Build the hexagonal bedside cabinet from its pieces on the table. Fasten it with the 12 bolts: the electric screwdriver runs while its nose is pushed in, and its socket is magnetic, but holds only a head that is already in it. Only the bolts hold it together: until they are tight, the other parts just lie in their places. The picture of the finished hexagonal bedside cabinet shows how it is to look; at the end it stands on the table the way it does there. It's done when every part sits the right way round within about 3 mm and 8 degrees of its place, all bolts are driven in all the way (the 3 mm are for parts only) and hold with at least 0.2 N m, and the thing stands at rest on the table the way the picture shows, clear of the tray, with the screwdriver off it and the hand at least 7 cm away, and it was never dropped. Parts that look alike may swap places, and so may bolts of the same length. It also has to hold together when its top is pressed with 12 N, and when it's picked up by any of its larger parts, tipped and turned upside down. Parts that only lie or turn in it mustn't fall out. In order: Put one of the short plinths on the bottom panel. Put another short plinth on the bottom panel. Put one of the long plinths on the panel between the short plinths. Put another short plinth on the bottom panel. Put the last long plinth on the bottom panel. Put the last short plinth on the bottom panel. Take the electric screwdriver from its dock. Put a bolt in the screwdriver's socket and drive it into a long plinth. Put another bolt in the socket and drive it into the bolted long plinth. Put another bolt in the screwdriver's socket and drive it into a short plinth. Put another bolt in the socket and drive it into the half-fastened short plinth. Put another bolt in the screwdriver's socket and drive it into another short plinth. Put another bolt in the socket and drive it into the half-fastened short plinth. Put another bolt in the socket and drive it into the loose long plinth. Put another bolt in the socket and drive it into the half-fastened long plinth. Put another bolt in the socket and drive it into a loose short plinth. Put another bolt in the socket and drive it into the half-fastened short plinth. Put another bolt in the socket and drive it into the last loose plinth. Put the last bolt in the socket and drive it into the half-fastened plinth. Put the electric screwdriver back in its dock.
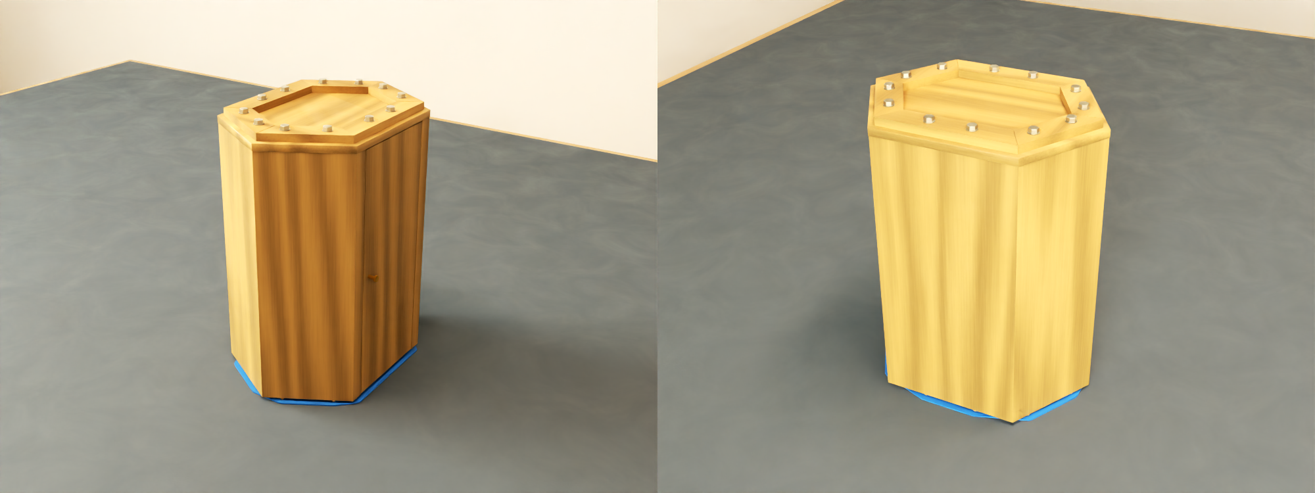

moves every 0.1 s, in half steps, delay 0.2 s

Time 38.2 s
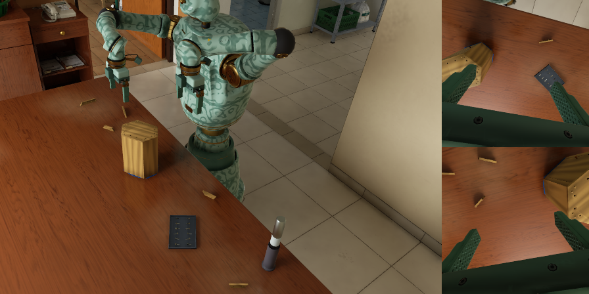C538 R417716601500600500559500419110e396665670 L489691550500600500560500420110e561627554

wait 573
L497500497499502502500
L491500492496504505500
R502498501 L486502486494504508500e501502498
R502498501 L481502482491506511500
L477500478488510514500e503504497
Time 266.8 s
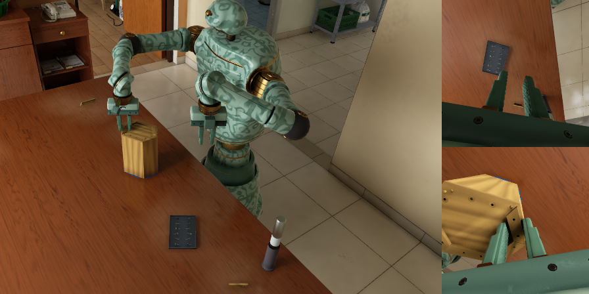C538 R428733565500600500401500487023e423678637 L507700509500600500599500513024e574671502

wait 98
R500496500
R502490501
R503476500
R502454501
R493448515500504500494
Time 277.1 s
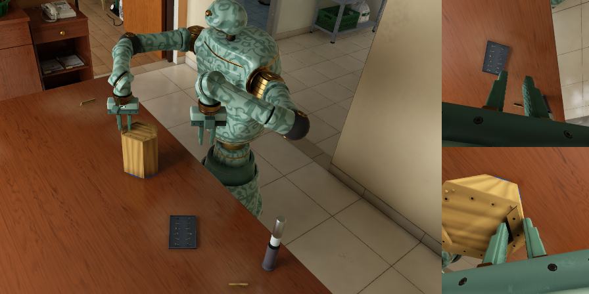C538 R428732565500600500401500487023e423677637 L506700508500600500599500513024e574671502

R478462542500512500500
R463482568501518498500
R450496584501522498500
R445502590500524500500e466512589
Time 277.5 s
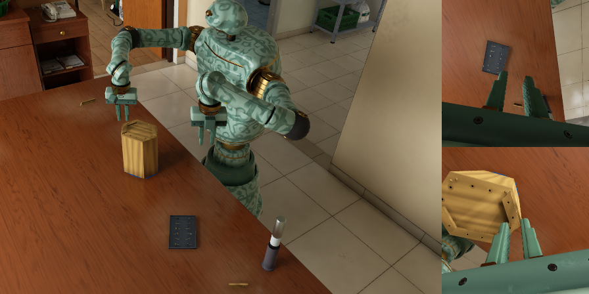C538 R426723571500600500400500493017e422672641 L507700508500600500599500513024e574670502

R444504594500524500500
R443506593501524498500
R444512588501526498500
R448524587502526501500
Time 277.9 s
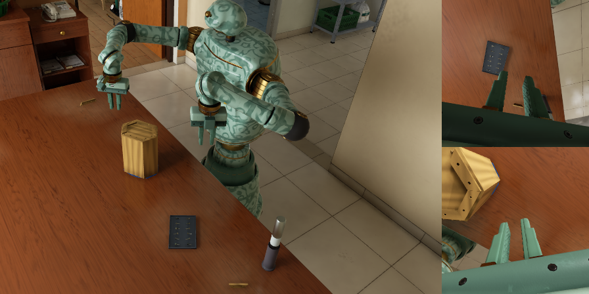C538 R414724589500600500400501510017e415674659 L506700508500600500599500513024e573671502

R450534584502524501500
R450544581501524498500
R449552580501524498500
R450554578502526501500
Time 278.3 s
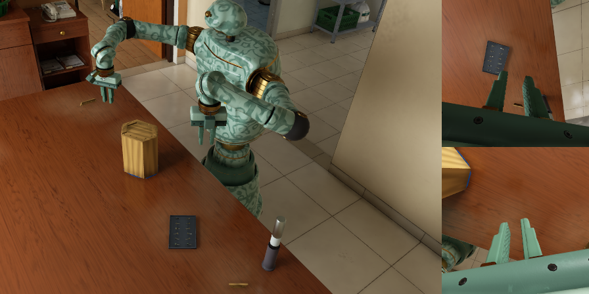C538 R403729607501600500404501528017e413676677 L507700509500600500599500513024e574671502

R451554579502526501500
R453554581500524500500
R453554581500524500500
R454554582502524501500
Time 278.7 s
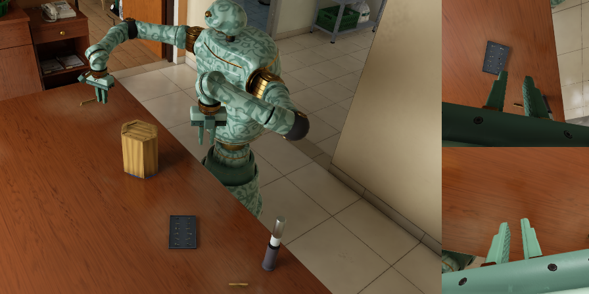C538 R392741624501600500411501545017e414682691 L507700509500600500599500513024e573671502

R456552580502524501500
R456552580499526502500
R451552579499526502500
R450552578500524500500
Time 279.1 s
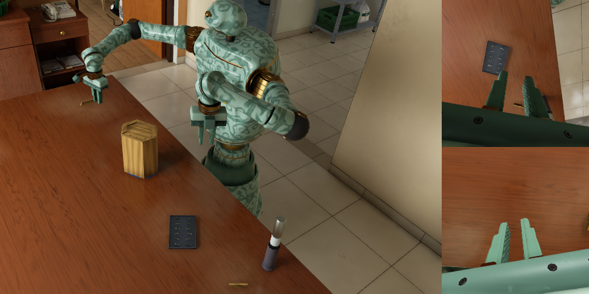C538 R383753641501600500420501560017e417687702 L507700509500600500599500513024e573671502

R454548576502522501500
R462542567502520501500
R473530548500514500500
R482518527499508502500
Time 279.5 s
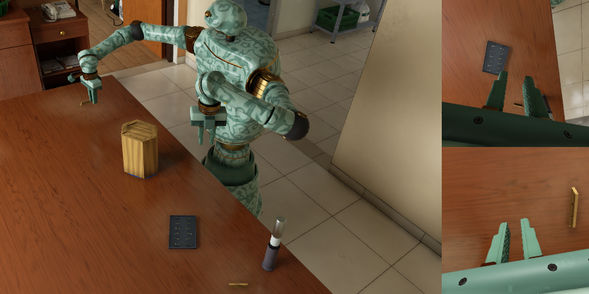C538 R372763657501600500432500573017e420691708 L506700509500600500599500513024e573671502

R492508512
hold
hold
hold
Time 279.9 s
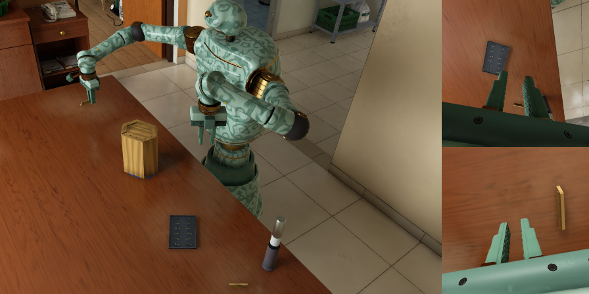C538 R369767662501600500436501577017e420693709 L506700509500600500599500513024e573671502

hold
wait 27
R500498500500500500496
R498500506
R495504512
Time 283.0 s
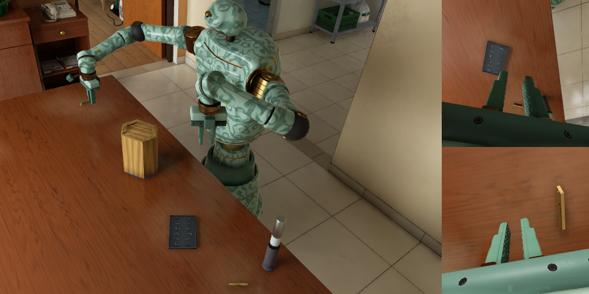C538 R369767662500600500436500577017e421693709 L506700509500600500599500513024e573671502

R487510525
R476514540
R472518552
R469518558
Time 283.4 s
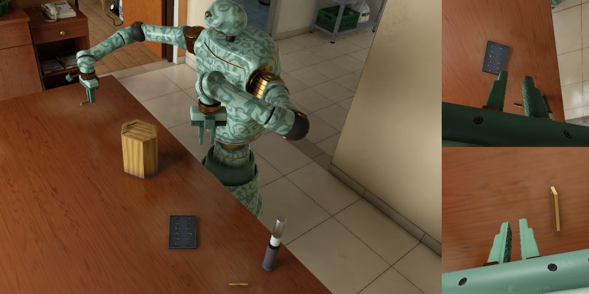C538 R367769666501600500436501577013e421693709 L507700509500600500599500513024e573671502

R468518557
R470518551
R480522533
R491526516502500501500
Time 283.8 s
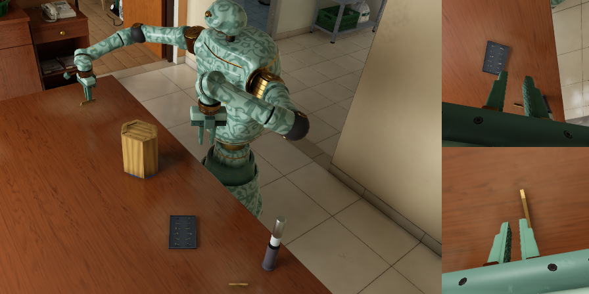C538 R361773677501600500436501577013e421695709 L507700509500600500599500513024e573671502

R499522504
R501518498
R503512497
R504504495
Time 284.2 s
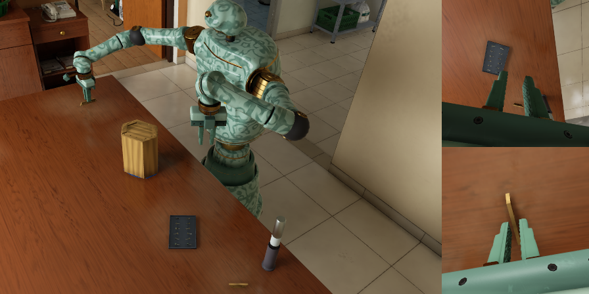C538 R359778681500600500436500577013e420698707 L506700509500600500599500513024e573671502

R505500494
R507498495
R507498495
R505500497
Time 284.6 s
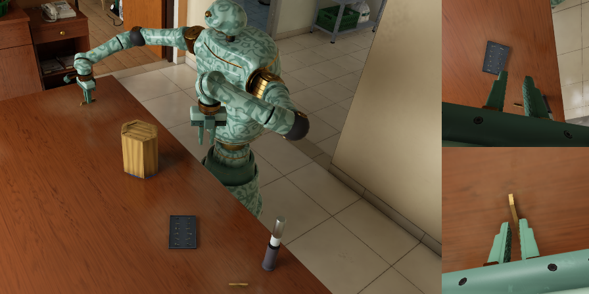C538 R359779679500600500436500577013e420698707 L507700509500600500599500513024e573671502

R505500497
R504500498500500500505
R503502500
R502506501500500500504
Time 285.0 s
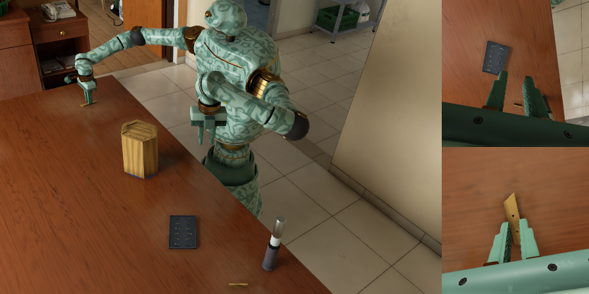C538 R360779679500600500436500577014e421698708 L506700509500600500599500513024e573671502

R502508501
R503508500
R503506500
R503506500
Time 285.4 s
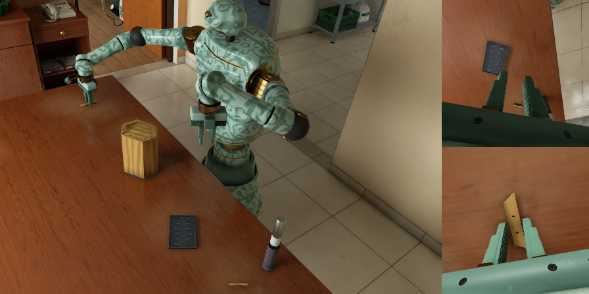C538 R361780679500600500436500577023e421699707 L506700509500600500599500513024e573671502

hold
R500500500500500500505
R498500499500500500486
hold
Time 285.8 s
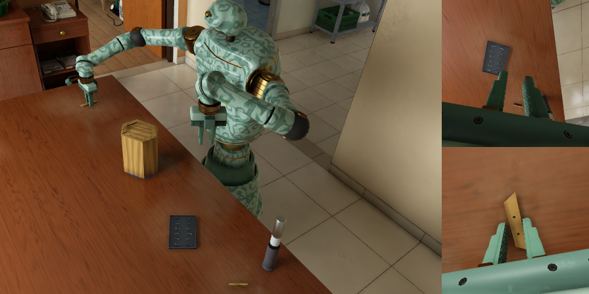C538 R361782679500600500436500577023e421699707 L506700509500600500599500513024e573671502

hold
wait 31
R500496503
R500488503
R503476497500498500500
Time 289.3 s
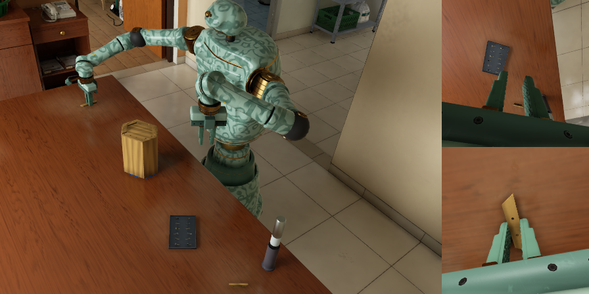C538 R361782678500600500436500577015e421699707 L507700509500600500599500513024e573671502

R506464487500494500500
R519456469500484500500
R532450446500474500500
R542448431500466500500
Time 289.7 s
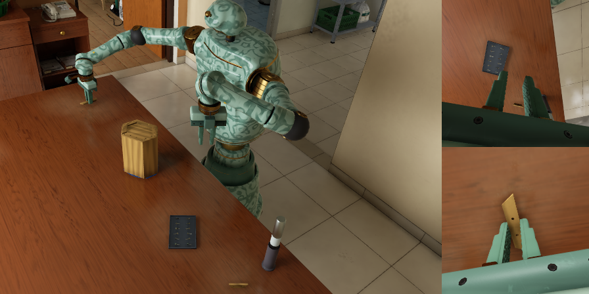C538 R361777678500600500434500575015e421697709 L506700509500600500599500513024e573671502

R549446421500462497500
R551448418500460497500
R551450418501460498500
R551448420500462500500
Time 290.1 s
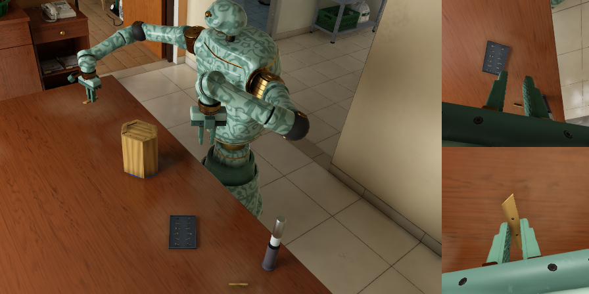C538 R369766664500600500419500558015e421693710 L507700509500600500599500513024e573671502

R553444419498462499500
R551444420500460497500e486474467
R550446422501460498500
R549446423500462500500
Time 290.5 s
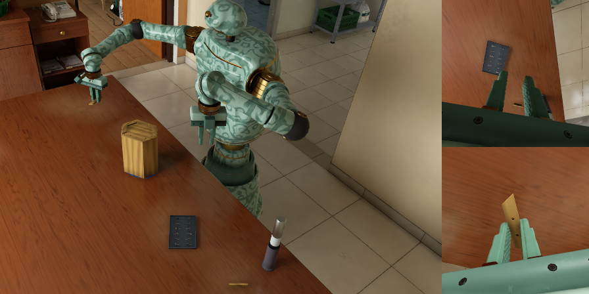C538 R380755647500600500406499533015e419689707 L506700509500600500599500513024e573671502

R550448422500462500500
R552448423498462499500
R553450425498462499500
R553450425500462500500
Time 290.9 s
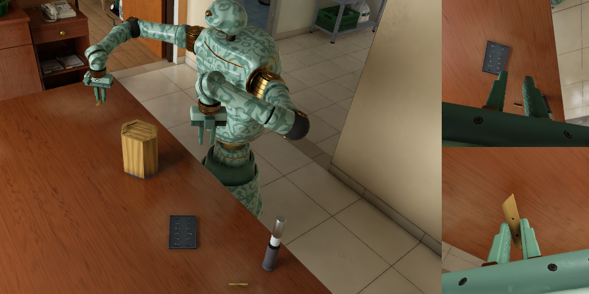C538 R390744631500600501400499505015e416684698 L507700509500600500599500513024e574671502

R552448426500460500500
R550448425500460500500
R550450422500462500500
R551458418500462500500
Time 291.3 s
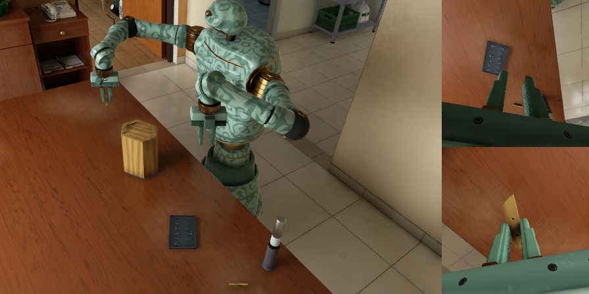C538 R401734615499600501403500477015e413678686 L507700509500600500599500513024e574671502

R551470415500462500500
R554480412498462499500
R553488409498462499500
R555492407500462500500
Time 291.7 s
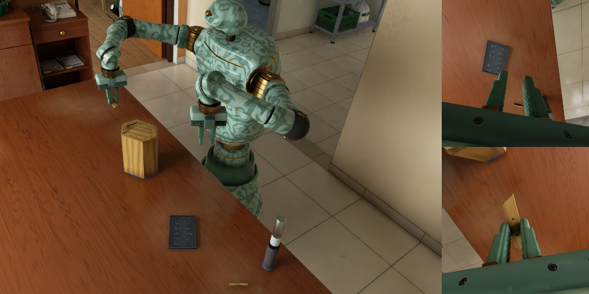C538 R412725597499600501413500450015e414673669 L507700509500600500599500513024e574671502

R556494409499462502500
R559496408499462502500
R559500411497462500500
R558502413498460499500
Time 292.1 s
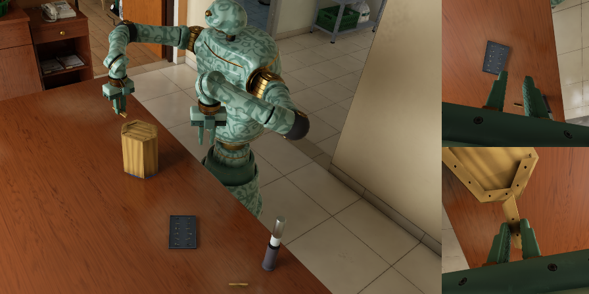C538 R423723578499600501431500428015e418670649 L506700509500600500599500513024e574671502

R558500413500460500500
R545508431499470502500
R523526464499484502500
R502536491497494500500
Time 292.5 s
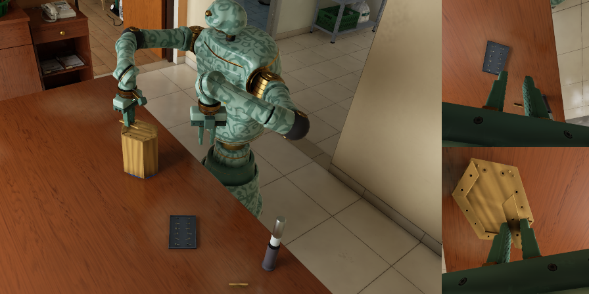C538 R435723559500600501454501411015e429669630 L506700509500600500599500513024e574671502

R496530502
R497514503
R500504500
R500500500
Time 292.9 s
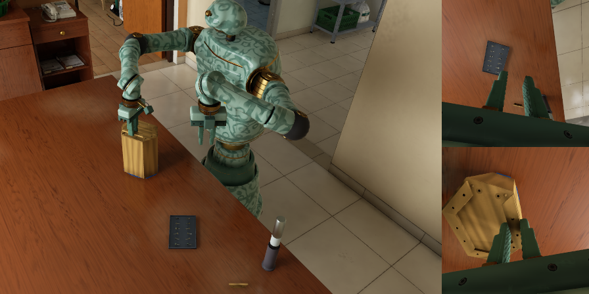C538 R438729554499600500461500408015e431672626 L506700509500600500599500513024e574671502

hold
hold
hold
hold
hold
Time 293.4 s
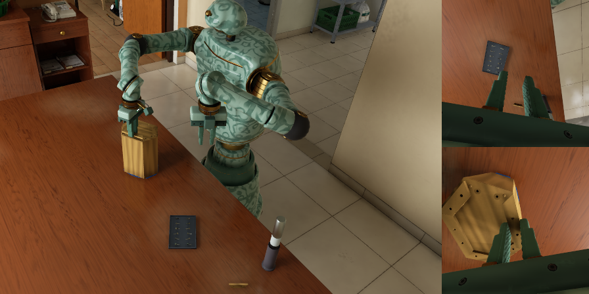C538 R438730554499600500461500408015e431673626 L507700509500600500599500513024e574671502

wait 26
R502500501
R500506503
R499512504
R499512504501500498500
R502508504
R502504504
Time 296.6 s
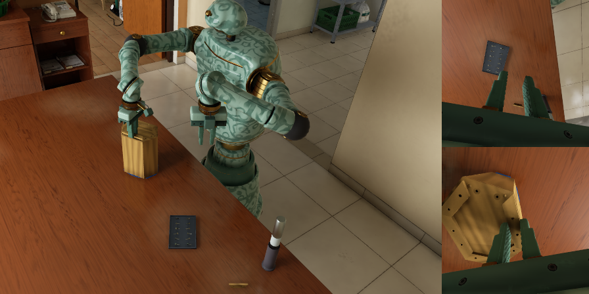C538 R438731555499600500461500408015e431673626 L507700509500600500599500513024e574671502

R499502504
R499502504
R500504503
R500504500
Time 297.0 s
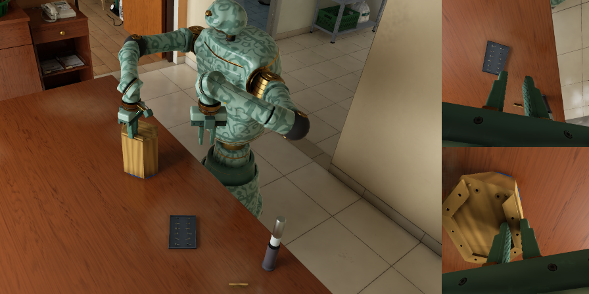C538 R437732555500600501461500408015e431674627 L507700509500600500599500513024e574671502

R500504500
R500504500
hold
hold
